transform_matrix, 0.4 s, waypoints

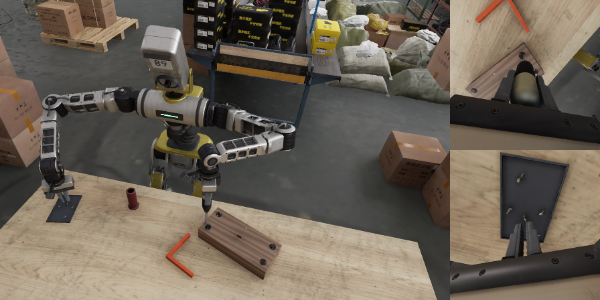R 381 -398 38, -6 -3 -100, 55 -83 -1, 7. L 381 234 241, -1 0 -100, -95 -32 1, 36. Base. Camera 1074 384 1077, -75 -11 -65, -20 98 7
right matrix: 0.830 0.555 -0.061 0.381 0.554 -0.832 -0.031 -0.398 -0.068 -0.008 -0.998 0.038; gripper: 0.007
left matrix: 0.318 -0.948 -0.005 0.381 -0.948 -0.318 -0.003 0.234 0.001 0.006 -1.000 0.241; gripper: 0.036
base: 0.000 0.000 0.000

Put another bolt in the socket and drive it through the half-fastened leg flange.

right matrix: 0.828 0.558 -0.060 0.380 0.557 -0.830 -0.030 -0.398 -0.067 -0.009 -0.998 0.039; gripper: 0.009
left matrix: 0.322 -0.947 -0.005 0.382 -0.947 -0.322 -0.004 0.235 0.002 0.006 -1.000 0.238; gripper: 0.026
